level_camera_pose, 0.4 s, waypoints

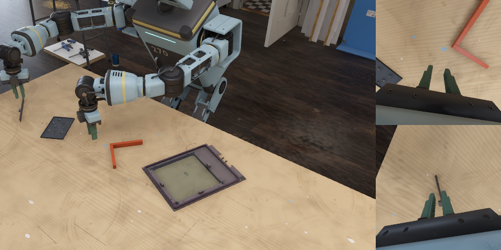R -730 936 1457, 0 100 0, 97 0 26, 16. L -339 917 1163, 0 100 -1, 53 -1 -85, 29. Base. Camera 989, 2 59 80, 100 -4 0
R317734614500600500597500526016 L415729541500600499553499415029 B500500500

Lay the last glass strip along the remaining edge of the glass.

R319743614500600500597500526016
